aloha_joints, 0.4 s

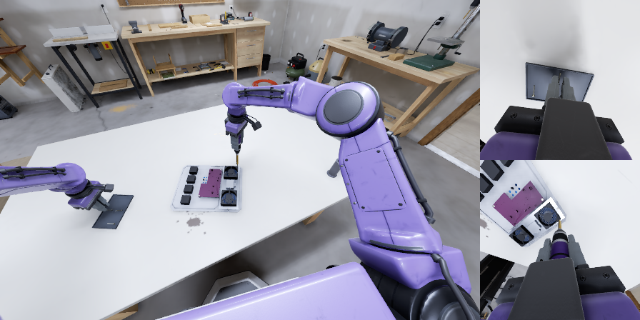R joints 122 8 37 64 -14 -83 4, 616 -118 191, 0 0 -100, 77 -64 0, 32. L joints 125 29 -4 81 -13 -46 78, 531 465 39, 2 7 -100, 96 -28 0, 9. Torso joints 706. Base. Camera 127 -17 659, 64 -15 -75, -22 -97 0
[2.180, 0.512, -0.073, 1.417, -0.234, -0.805, 1.369, 0.10, 2.125, 0.134, 0.648, 1.119, -0.240, -1.444, 0.068, 0.34, 0.706, 0.000, 0.000, 0.000]

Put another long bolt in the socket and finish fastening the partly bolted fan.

[2.181, 0.512, -0.074, 1.418, -0.235, -0.804, 1.369, 0.10, 2.105, 0.130, 0.640, 1.120, -0.253, -1.416, 0.060, 0.00, 0.706, 0.000, 0.000, 0.000]
